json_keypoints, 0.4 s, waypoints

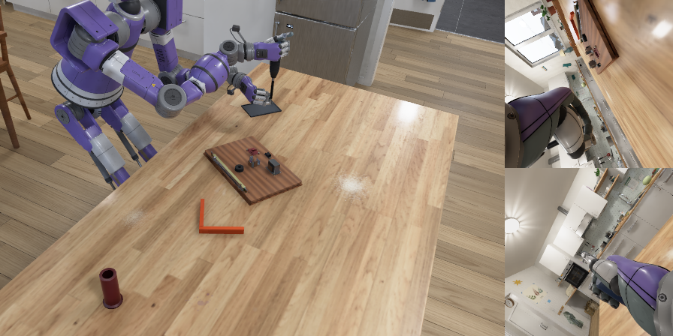R 580 268 1110, 34 94 8, 94 -35 5, 0, tips 66 95 80, 21 38 78, 5 35 75, -11 33 73. L 569 212 889, 91 37 -19, -38 92 -2, 0, tips 18 -39 106, 19 -52 108, 7 -45 63, -10 -43 56. Base. Camera 1054 -1205 1717, -28 74 -62, 91 41 8
{"right": {"points": [538.6, 155.6, 1101.3, 570.4, 271.4, 1109.8, 589.1, 264.5, 1110.8], "thumb": [65.5, 95.1, 80.0], "index": [21.1, 37.7, 77.7], "middle": [4.8, 35.1, 75.3], "ring": [-11.1, 33.3, 73.3]}, "left": {"points": [460.3, 167.3, 911.8, 565.6, 220.9, 888.5, 573.2, 202.4, 888.9], "thumb": [17.8, -38.9, 106.1], "index": [19.2, -51.5, 107.8], "middle": [6.8, -44.8, 63.0], "ring": [-9.9, -42.6, 55.6]}, "base": [0.0, 0.0, 0.000]}

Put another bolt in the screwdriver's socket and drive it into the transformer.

{"right": {"points": [538.2, 155.6, 1102.5, 570.0, 271.5, 1110.4, 588.8, 264.5, 1111.4], "thumb": [64.2, 95.3, 80.1], "index": [21.8, 39.6, 71.4], "middle": [5.6, 38.1, 69.0], "ring": [-11.2, 34.5, 68.3]}, "left": {"points": [461.4, 169.3, 912.8, 566.7, 222.9, 889.5, 574.3, 204.4, 889.9], "thumb": [17.8, -42.0, 105.0], "index": [20.5, -46.7, 104.9], "middle": [6.8, -44.9, 62.9], "ring": [-9.9, -42.7, 55.6]}, "base": [-0.1, -0.1, 0.000]}
